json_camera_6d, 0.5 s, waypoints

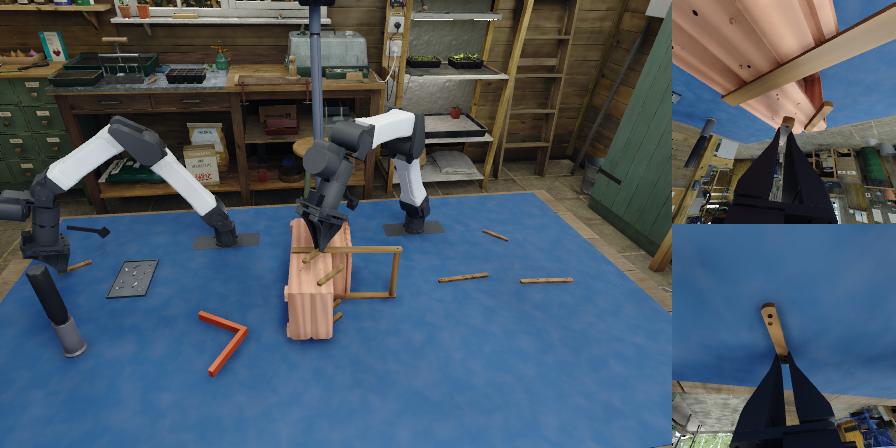R -745 119 1110, -29 89 36, 62 46 -64, 11. L -34 50 910, -37 92 9, 76 36 -55, 10. Camera 744, 2 -83 -55
{"right": {"position": [-0.745, 0.119, 1.110], "rotation": [0.730, -0.037, 0.683, 0.619, 0.460, -0.637], "gripper": 0.011}, "left": {"position": [-0.034, 0.050, 0.910], "rotation": [0.536, 0.137, 0.833, 0.757, 0.357, -0.547], "gripper": 0.010}}

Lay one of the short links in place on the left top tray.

{"right": {"position": [-0.745, 0.119, 1.110], "rotation": [0.730, -0.037, 0.682, 0.619, 0.459, -0.638], "gripper": 0.007}, "left": {"position": [-0.037, 0.051, 0.909], "rotation": [0.535, 0.147, 0.832, 0.756, 0.357, -0.549], "gripper": 0.000}}
